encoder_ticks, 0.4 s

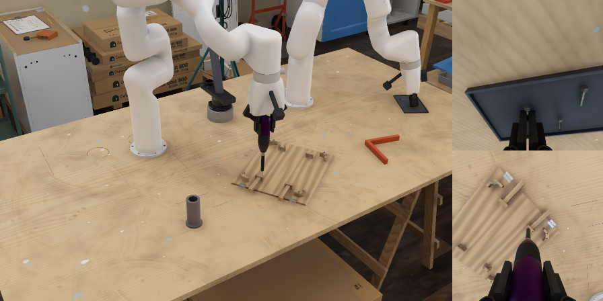R joints 20 -6 9 126 2 60 42, 437 -114 213, 0 1 -100, -23 -97 -1, 35. L joints -43 14 -6 145 16 7 163, 340 685 31, 17 19 -97, -74 67 0, 2. Camera 1516 -924 983, -71 45 -54, 53 85 0
2274,1983,2155,3479,2066,2729,2522,35,1556,2203,1976,3697,2229,2125,3904,2

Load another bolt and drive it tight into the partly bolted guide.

2274,1990,2156,3485,2065,2716,2523,0,1604,2133,1941,3700,2143,2206,3890,0
